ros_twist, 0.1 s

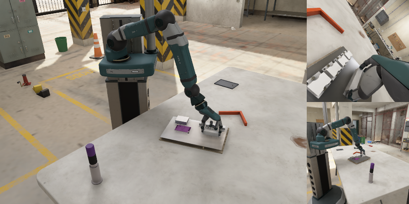R 341 507 40, 15 -6 -99, 30 95 -1, 45, tips 14 6 124, 15 89 125, 6 45 63. Base. Camera 1451 352 815, -87 -10 -48, -10 99 -4

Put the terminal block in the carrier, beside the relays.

twist: {linear: {x: 0.007, y: -0.008, z: 0.000}, angular: {x: 0.00, y: 0.00, z: 0.00}}
gripper: {position: 0.030}
thumb: {thumb_x: 0.000, thumb_y: 0.000, thumb_z: 0.000}
index: {index_x: 0.000, index_y: 0.000, index_z: 0.000}
middle: {middle_x: 0.000, middle_y: 0.000, middle_z: 0.000}
cmd_vel: {linear: {x: 0.000, y: 0.000}, angular: {z: 0.00}}
